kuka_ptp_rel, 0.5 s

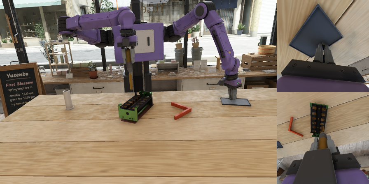R joints 112 39 85 108 -34 -113 123, 444 -104 287, 1 1 -100, -30 -96 -1, 30. L joints 125 21 -18 96 -15 -28 101, 444 496 19, -4 22 -97, -98 -19 0, 8. Torso joints 723. Base. Camera 1412 -186 475, -93 12 -35, 14 99 -6

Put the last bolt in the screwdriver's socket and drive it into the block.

R: GRIP(0.0)
L: PTP_REL {A1 0.01, A2 -0.06, A3 -0.01, A4 0.02, A5 0.01, A6 -0.02, A7 0.03}
L: GRIP(5.0)
